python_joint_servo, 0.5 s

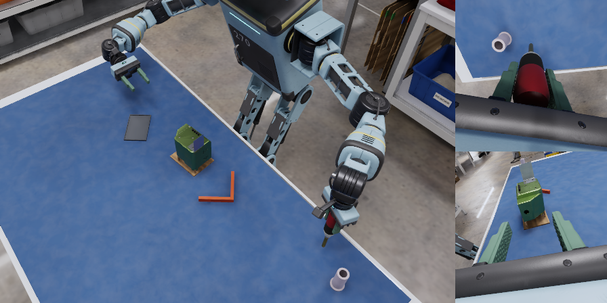R joints 64 49 -50 80 -41 71 -88, 508 -203 218, -4 97 -23, 100 4 0, 60. L joints 106 78 -77 56 -96 98 -42, 411 716 278, 1 1 -100, -34 -94 -1, 37. Torso joints 466. Base. Camera 1015 972 1329, -40 -48 -78, -78 63 1
right.servo_j([1.113, 0.863, -0.878, 1.394, -0.709, 1.240, -1.535])
right.gripper.move(0.060)
left.servo_j([1.845, 1.365, -1.341, 0.981, -1.681, 1.704, -0.740])
left.gripper.move(0.037)
torso.move(0.466)
base.move(0.000, 0.000, 0.000)

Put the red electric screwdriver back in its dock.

right.servo_j([1.112, 0.865, -0.878, 1.395, -0.708, 1.241, -1.537])
left.servo_j([1.847, 1.369, -1.339, 0.989, -1.680, 1.708, -0.736])
left.gripper.move(0.027)
base.move(0.000, 0.073, 0.002)
